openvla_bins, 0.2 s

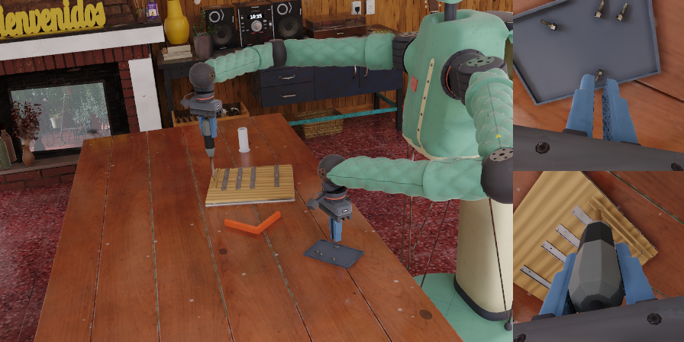R -168 -134 2059, 8 92 39, -82 -16 55, 34. L 230 188 1694, 8 92 39, -39 -33 86, 10. Camera 1659, -8 -92 -39

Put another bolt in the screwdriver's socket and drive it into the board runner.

127 130 130 128 128 127 0 128 128 128 128 128 128 23
